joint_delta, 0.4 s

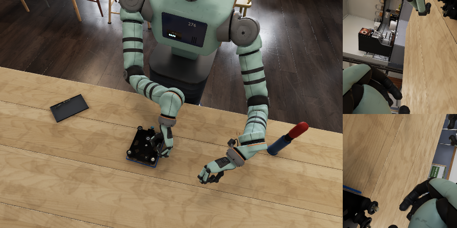R joints 56 -4 -35 84 19 -101 11, 581 54 859, 50 -52 -69, 60 78 -15, 15, tips 14 20 91, 14 59 92, 6 36 62. L joints 36 36 0 93 79 -66 -37, 638 266 883, 58 -2 -81, -46 82 -35, 5, tips 14 -27 90, 15 -53 91, 5 -36 62. Torso joints 192. Base. Camera 846 158 1554, -53 -12 -84, -32 94 7

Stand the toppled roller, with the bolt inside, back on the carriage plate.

R583453510358515408703500t500500500i500500500m500500499 L501501499500500498503501t500500500i500500500m499500500 B500500500
